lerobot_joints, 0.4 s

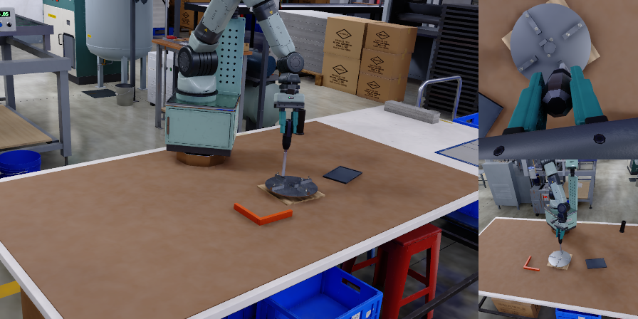R joints -40 28 30 127 -59 31 -75, 218 322 213, 27 6 -96, 23 -97 0, 29. Camera 1976 261 739, -94 -5 -35, -8 99 7
{"j1.pos": -39.9, "j2.pos": 27.9, "j3.pos": 29.8, "j4.pos": 127.3, "j5.pos": -59.1, "j6.pos": 31.1, "j7.pos": -75.3, "grip.pos": 31}

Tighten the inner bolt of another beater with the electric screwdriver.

{"j1.pos": -40.4, "j2.pos": 28.1, "j3.pos": 29.3, "j4.pos": 127.5, "j5.pos": -59.8, "j6.pos": 30.8, "j7.pos": -74.4, "grip.pos": 0}
